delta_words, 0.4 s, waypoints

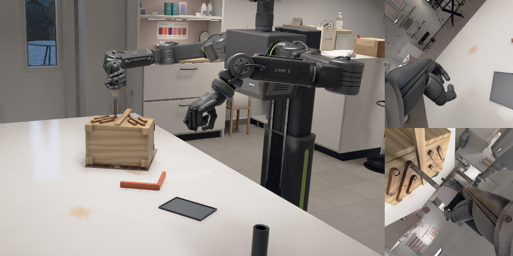R -292 333 1793, -40 21 -89, 91 17 -37, 0, tips 13 39 102, 17 47 104, 5 28 97, -11 39 103, -24 40 91. L 34 349 1269, 0 100 0, 95 0 32, 4, tips 14 -28 90, 15 -51 92, 5 -37 62, -8 -34 56, -18 -33 50. Base. Camera 622, 1 26 97, 100 -4 0

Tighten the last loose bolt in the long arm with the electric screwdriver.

R down 5 tipaway 0t499519491i500486494m500499499l500498500 L right 0 close 1t500500500i500500500m500501500r500500500l501501500 B500500500
